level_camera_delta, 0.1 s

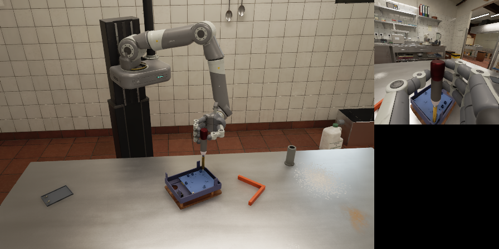R 66 661 1140, -37 -2 -93, -93 -2 37, 27, tips 0 -24 175, 30 26 178, 0 26 178, -30 24 177. Base. Camera 883, -1 47 88, 100 2 0

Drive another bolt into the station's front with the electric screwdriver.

R499502500500500500485t500528487i500485495m500484495r500484495
